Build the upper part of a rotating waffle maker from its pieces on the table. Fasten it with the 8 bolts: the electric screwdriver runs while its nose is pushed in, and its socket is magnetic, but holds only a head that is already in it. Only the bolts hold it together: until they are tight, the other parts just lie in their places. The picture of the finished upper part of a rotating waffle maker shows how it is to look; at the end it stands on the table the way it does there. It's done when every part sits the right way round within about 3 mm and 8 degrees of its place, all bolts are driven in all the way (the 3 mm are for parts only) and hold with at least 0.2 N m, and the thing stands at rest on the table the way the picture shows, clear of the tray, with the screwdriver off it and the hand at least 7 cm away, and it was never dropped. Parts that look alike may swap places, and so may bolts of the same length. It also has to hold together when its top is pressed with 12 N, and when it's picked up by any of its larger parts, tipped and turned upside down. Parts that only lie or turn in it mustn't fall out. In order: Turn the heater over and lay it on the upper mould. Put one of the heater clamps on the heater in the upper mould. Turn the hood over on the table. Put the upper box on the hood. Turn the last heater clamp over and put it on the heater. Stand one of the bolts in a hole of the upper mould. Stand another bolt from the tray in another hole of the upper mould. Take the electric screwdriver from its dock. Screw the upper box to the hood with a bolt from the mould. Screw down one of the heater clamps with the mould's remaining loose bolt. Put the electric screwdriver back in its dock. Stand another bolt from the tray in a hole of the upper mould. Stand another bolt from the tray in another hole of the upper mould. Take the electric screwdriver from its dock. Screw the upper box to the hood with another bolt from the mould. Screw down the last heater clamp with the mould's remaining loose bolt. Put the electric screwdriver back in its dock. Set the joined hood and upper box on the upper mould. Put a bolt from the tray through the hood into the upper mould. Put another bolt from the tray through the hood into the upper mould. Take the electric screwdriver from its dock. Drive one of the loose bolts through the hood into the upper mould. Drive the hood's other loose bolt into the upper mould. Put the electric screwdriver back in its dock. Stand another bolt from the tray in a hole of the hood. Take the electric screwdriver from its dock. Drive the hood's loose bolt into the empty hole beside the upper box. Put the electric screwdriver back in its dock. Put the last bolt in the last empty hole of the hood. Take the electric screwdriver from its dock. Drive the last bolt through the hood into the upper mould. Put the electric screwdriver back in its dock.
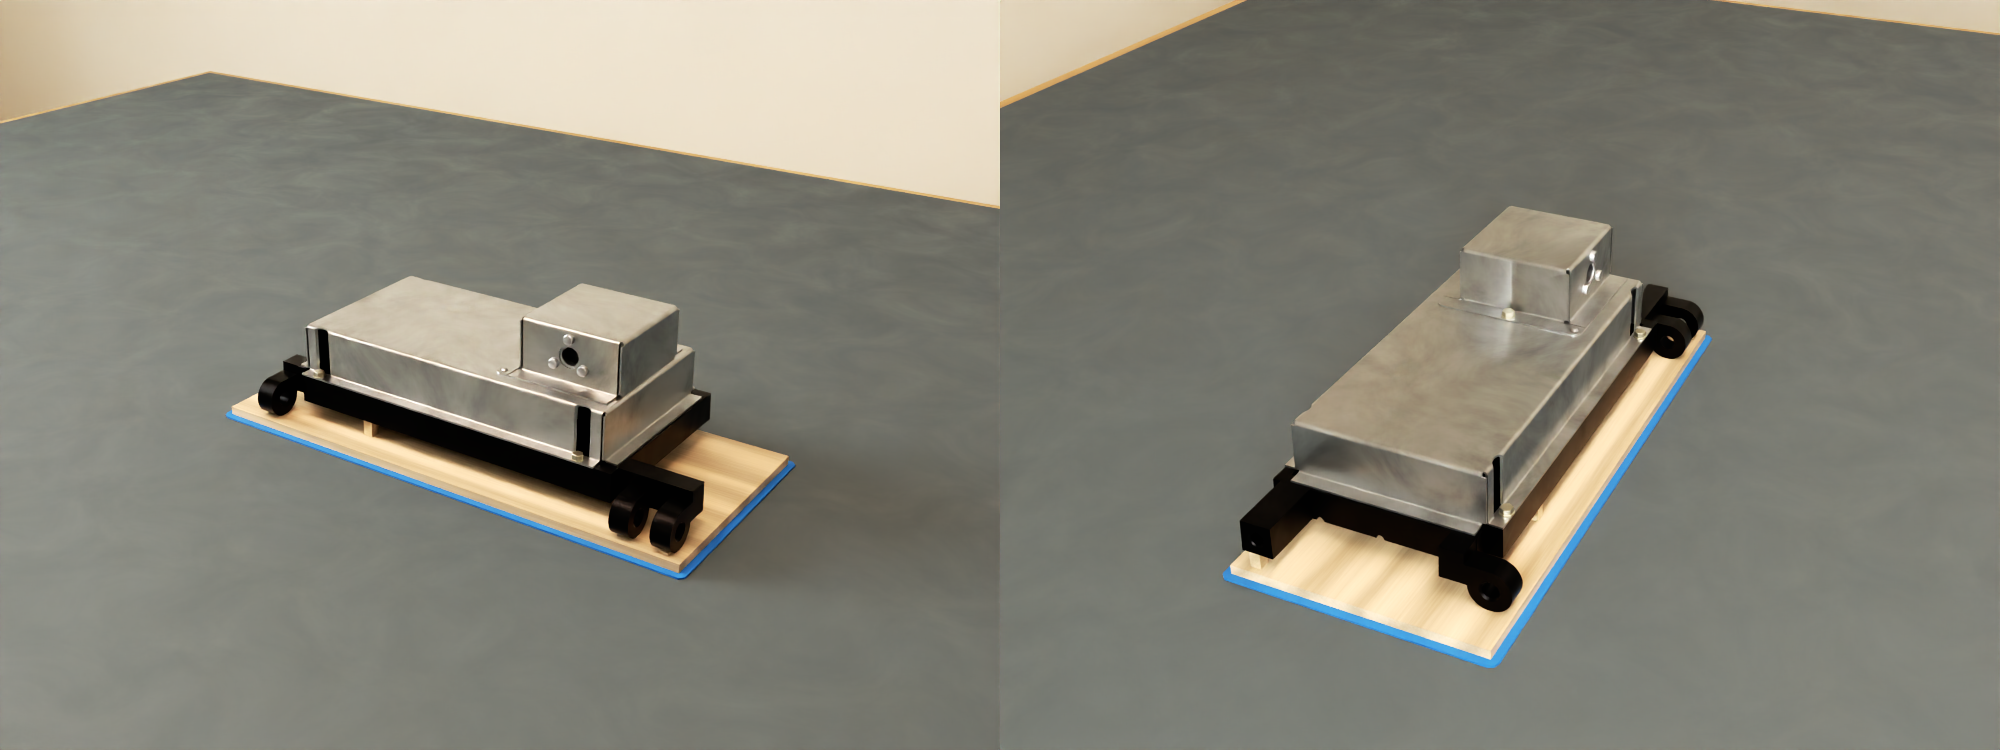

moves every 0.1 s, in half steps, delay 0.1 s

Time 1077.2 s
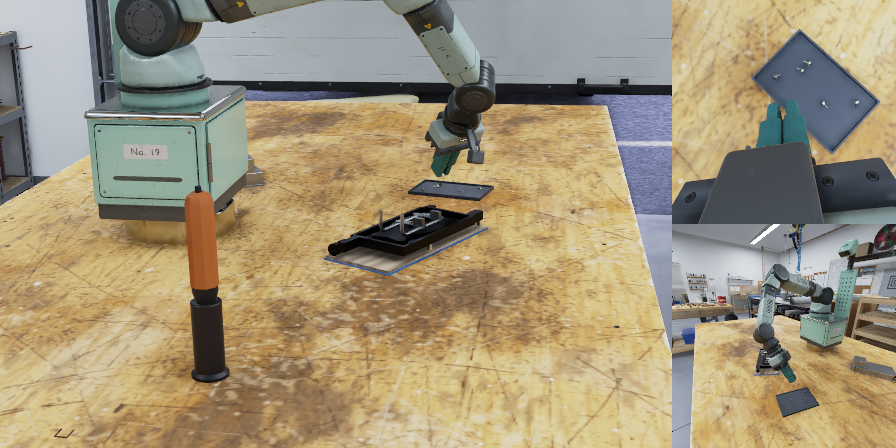C518 R547633740484585550587488548006e511523679

R481488451471490476500
R481490451472490477500
R482492449472490477500
R484494448469490477500
R484496448468490479500
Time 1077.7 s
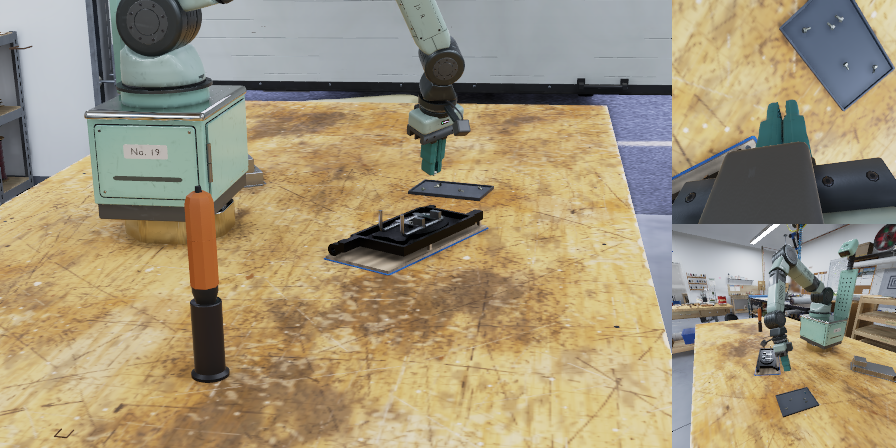C518 R542630727500597525579484559006e504505688

R482498446468490479500
R481500448468488479500
R481502448470488480500
R479506449468490482500
R479510449466490482500
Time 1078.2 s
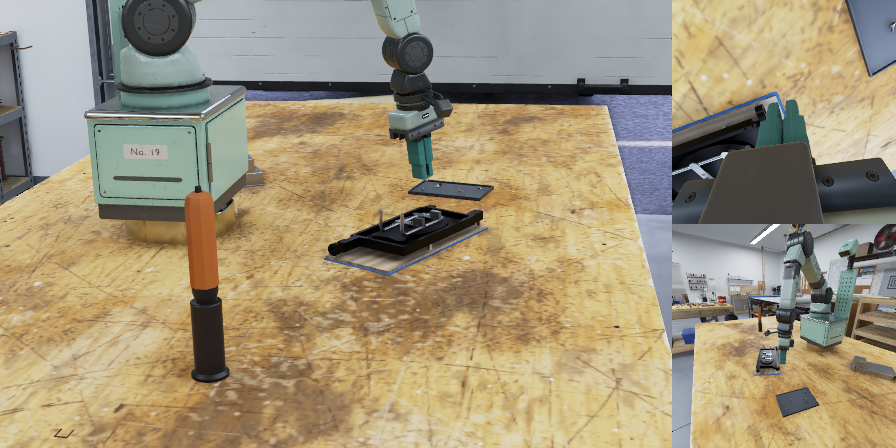C518 R537631713517598498570489571006e497497710

R483514452466490482500
R486518455470490483500
R489526463475492487500
R492530475482496490500
R496526486488498495500
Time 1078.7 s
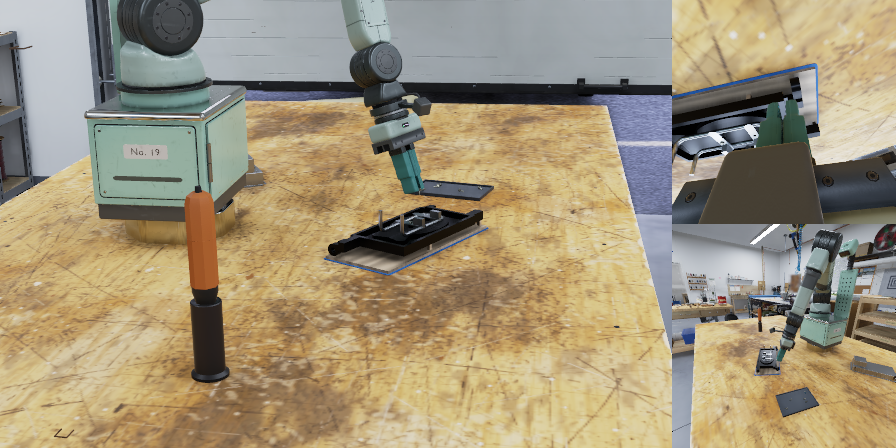C518 R533636703530592477564498577006e493507739

R498516493494500498500
R498508499
hold
hold
hold
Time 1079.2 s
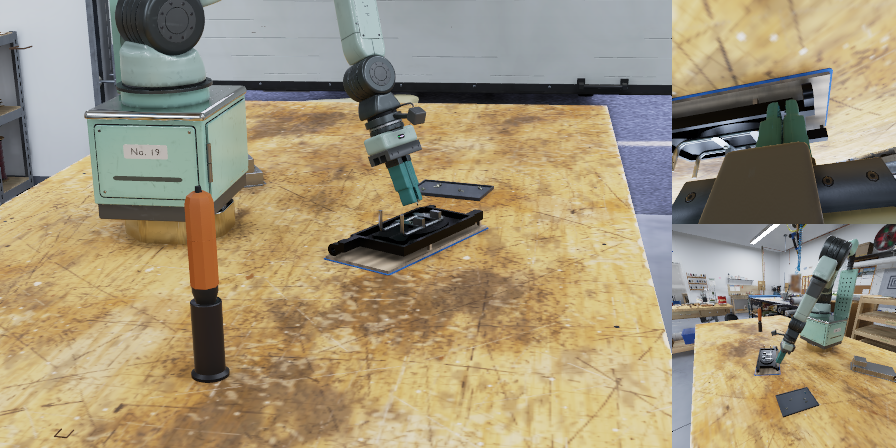C518 R533638702531592475564499577006e493510742

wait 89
R500502500500498500500
R500504500
R500504500
hold
hold
hold
hold
hold
hold
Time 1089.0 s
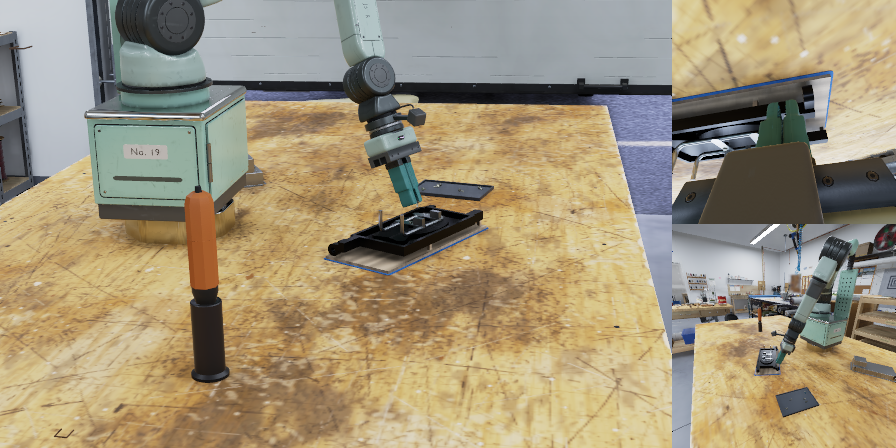C518 R533639702532592475563499578006e493511742

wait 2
R500502500
R502504501
R502506501
R500506500
hold
R500504500
